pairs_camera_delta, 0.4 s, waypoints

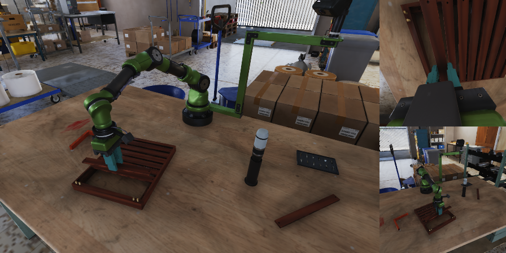R -252 126 694, 3 84 54, 26 -53 81, 24. Camera 586, 1 -84 -54

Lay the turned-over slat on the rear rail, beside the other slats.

position x=-6 y=+1 z=+0 rotation rx=-0.2 ry=+1.4 rz=+1.5 grip=-3
